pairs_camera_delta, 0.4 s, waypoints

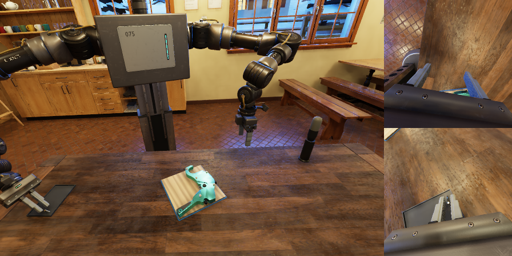R -559 294 639, 68 71 18, -29 48 -83, 13. L 237 44 777, 5 87 49, 8 49 -87, 80. Base. Camera 572, -5 -87 -49

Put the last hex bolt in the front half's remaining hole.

R: position x=+1 y=+8 z=+6 rotation rx=+0.3 ry=-1.4 rz=-0.4 | L: position x=+0 y=+0 z=+0 | base forward=+0 left=+0 turn_left=+0.0
